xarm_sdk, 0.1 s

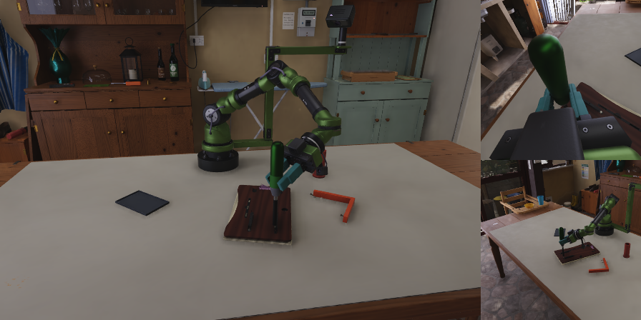R 544 105 166, 42 -76 -50, -87 -49 1, 33. Camera 1257 -93 507, -92 14 -36, 15 99 0
arm.set_servo_cartesian([543.8, 104.6, 165.7, 179.2, -60.0, -60.0])
arm.set_gripper_position(296)

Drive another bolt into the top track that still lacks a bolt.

arm.set_servo_cartesian([543.7, 104.7, 166.5, 179.2, -60.1, -60.0])
arm.set_gripper_position(0)
